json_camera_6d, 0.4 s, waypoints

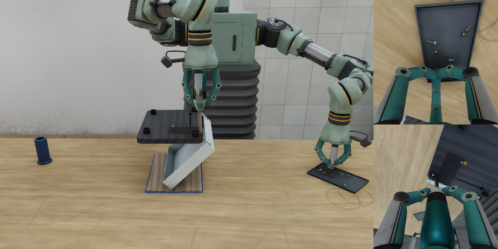R 38 -61 836, 3 93 37, 17 -37 91, 22, tips 0 -19 146, 19 12 146, -14 8 146. L 457 131 1002, 0 93 37, -40 34 -85, 0, tips 0 10 133, 6 -3 130, -6 -2 131. Base. Camera 515, -1 -93 -37
{"right": {"position": [0.038, -0.061, 0.836], "rotation": [-0.986, -0.031, 0.166, 0.166, -0.374, 0.912], "gripper": 0.022, "thumb": [0.000, -0.019, 0.146], "index": [0.019, 0.012, 0.146], "middle": [-0.014, 0.008, 0.146]}, "left": {"position": [0.457, 0.131, 1.002], "rotation": [0.915, 0.145, -0.376, -0.403, 0.337, -0.851], "gripper": 0.000, "thumb": [0.000, 0.010, 0.133], "index": [0.006, -0.003, 0.130], "middle": [-0.006, -0.002, 0.131]}, "base": [0.000, 0.000, 0.000]}

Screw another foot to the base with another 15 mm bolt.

{"right": {"position": [0.038, -0.054, 0.839], "rotation": [-0.986, -0.032, 0.166, 0.166, -0.376, 0.912], "gripper": 0.008, "thumb": [0.000, 0.006, 0.131], "index": [-0.013, -0.010, 0.120], "middle": [0.015, -0.009, 0.123]}, "left": {"position": [0.457, 0.132, 1.002], "rotation": [0.915, 0.145, -0.376, -0.403, 0.338, -0.850], "gripper": 0.000, "thumb": [0.000, 0.005, 0.130], "index": [0.003, -0.002, 0.130], "middle": [-0.003, -0.002, 0.130]}, "base": [0.000, 0.000, 0.000]}
